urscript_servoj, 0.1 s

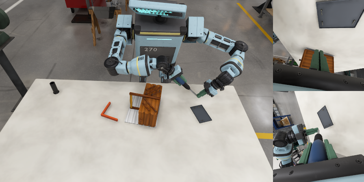R joints 99 12 -77 104 80 -58 89, 410 154 1025, 0 71 -71, 0 -71 -71, 34. L joints 67 74 -57 112 109 -65 116, 411 289 905, 0 -60 -80, 100 0 0, 2. Torso joints 445. Base. Camera 1283 -98 1823, -70 -4 -71, -5 100 0
servoj([1.7254, 0.2114, -1.3450, 1.8106, 1.4033, -1.0110, 1.5471]) # right
rq_move(176) # right
servoj([1.1690, 1.2962, -0.9951, 1.9526, 1.8947, -1.1274, 2.0201]) # left
rq_move(251) # left
set_torso([0.445])
set_base([0.000, 0.000, 0.0000])

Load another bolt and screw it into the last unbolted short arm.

servoj([1.7250, 0.2130, -1.3437, 1.8126, 1.4035, -1.0095, 1.5471]) # right
rq_move(254) # right
servoj([1.1729, 1.2917, -0.9938, 1.9581, 1.8907, -1.1293, 2.0312]) # left
rq_move(255) # left
